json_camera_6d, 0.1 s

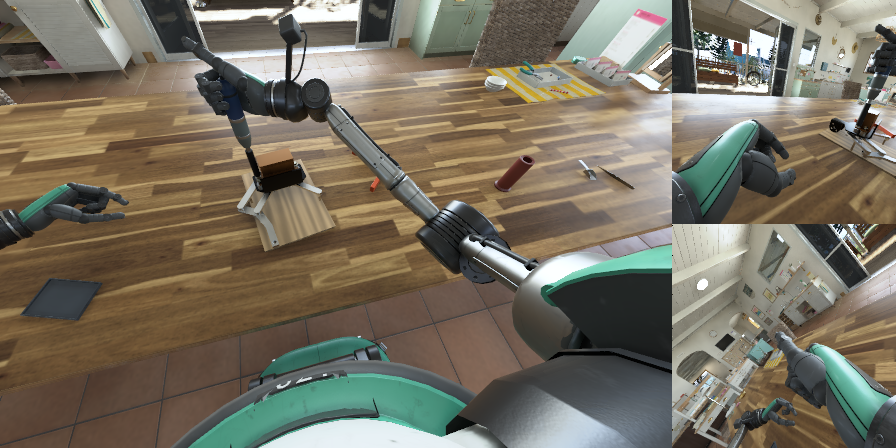R -252 -218 379, -87 43 -25, -50 -75 44, 0, tips 65 95 80, 22 36 66, 5 37 71, -11 33 68, -29 46 76. L -502 -36 518, 76 17 63, 4 95 -30, 7, tips 14 -31 124, 15 -63 125, 7 -44 74, -10 -40 66, -21 -39 59. Base. Head -14 49. Camera 505, 4 -55 -84
{"right": {"position": [-0.252, -0.218, 0.379], "rotation": [0.001, -0.512, -0.859, -0.495, -0.747, 0.444], "gripper": 0.000, "thumb": [0.065, 0.095, 0.080], "index": [0.022, 0.036, 0.066], "middle": [0.005, 0.037, 0.071], "ring": [-0.011, 0.033, 0.068], "little": [-0.029, 0.046, 0.076]}, "left": {"position": [-0.502, -0.036, 0.518], "rotation": [0.653, -0.246, -0.716, 0.035, 0.955, -0.295], "gripper": 0.007, "thumb": [0.014, -0.031, 0.124], "index": [0.015, -0.063, 0.125], "middle": [0.007, -0.044, 0.074], "ring": [-0.010, -0.040, 0.066], "little": [-0.021, -0.039, 0.059]}, "base": [0.000, 0.000, 0.000], "head": [-0.245, 0.854]}

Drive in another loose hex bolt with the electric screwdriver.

{"right": {"position": [-0.252, -0.215, 0.382], "rotation": [-0.006, -0.510, -0.860, -0.495, -0.746, 0.446], "gripper": 0.000, "thumb": [0.064, 0.096, 0.080], "index": [0.022, 0.038, 0.062], "middle": [0.005, 0.039, 0.066], "ring": [-0.011, 0.035, 0.063], "little": [-0.029, 0.046, 0.075]}, "left": {"position": [-0.502, -0.036, 0.518], "rotation": [0.653, -0.245, -0.716, 0.033, 0.955, -0.296], "gripper": 0.007, "thumb": [0.015, -0.031, 0.124], "index": [0.015, -0.063, 0.125], "middle": [0.007, -0.044, 0.074], "ring": [-0.010, -0.040, 0.066], "little": [-0.021, -0.039, 0.059]}, "base": [0.000, 0.000, 0.000], "head": [-0.244, 0.854]}
